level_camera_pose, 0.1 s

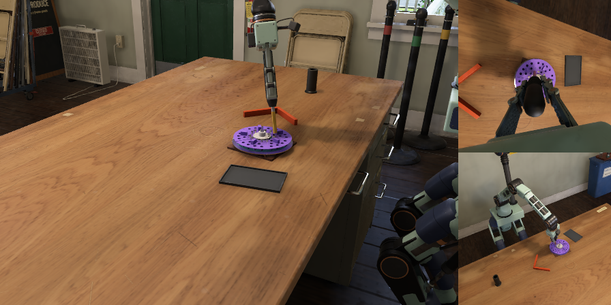R 119 361 1174, 11 93 -34, -6 -34 -94, 32. Base. Camera 509, 0 42 91, 100 -1 0
R530590543511593466494466406032 B500500500

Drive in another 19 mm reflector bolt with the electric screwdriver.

R530587540507598480495480402000
